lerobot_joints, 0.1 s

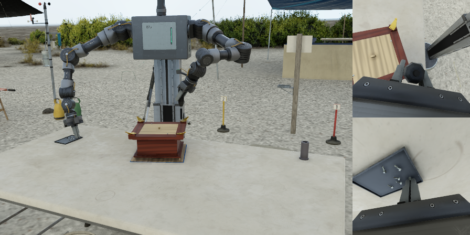R joints 39 63 -105 73 -12 9 45, 349 -505 18, 19 28 -94, -83 56 0, 2. L joints 63 45 -78 111 -68 9 36, 397 167 285, -24 -53 -81, -91 42 0, 31. Torso joints 933. Base. Camera 2355 507 698, -95 -18 -26, -18 98 -2
{"right_j1.pos": 39.3, "right_j2.pos": 62.8, "right_j3.pos": -105.0, "right_j4.pos": 73.3, "right_j5.pos": -11.9, "right_j6.pos": 8.6, "right_j7.pos": 44.5, "right_grip.pos": 2, "left_j1.pos": 62.7, "left_j2.pos": 45.5, "left_j3.pos": -77.5, "left_j4.pos": 111.0, "left_j5.pos": -68.0, "left_j6.pos": 8.5, "left_j7.pos": 36.4, "left_grip.pos": 29, "t1.pos": 933.5, "forward.pos": 0.0, "left.pos": 0.0, "turn_left.pos": 0.0}

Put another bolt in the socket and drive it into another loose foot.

{"right_j1.pos": 39.5, "right_j2.pos": 63.0, "right_j3.pos": -104.9, "right_j4.pos": 73.6, "right_j5.pos": -12.1, "right_j6.pos": 8.5, "right_j7.pos": 44.6, "right_grip.pos": 0, "left_j1.pos": 62.7, "left_j2.pos": 45.4, "left_j3.pos": -77.5, "left_j4.pos": 111.1, "left_j5.pos": -68.0, "left_j6.pos": 8.3, "left_j7.pos": 36.5, "left_grip.pos": 0, "t1.pos": 933.6, "forward.pos": 0.0, "left.pos": 0.0, "turn_left.pos": 0.0}
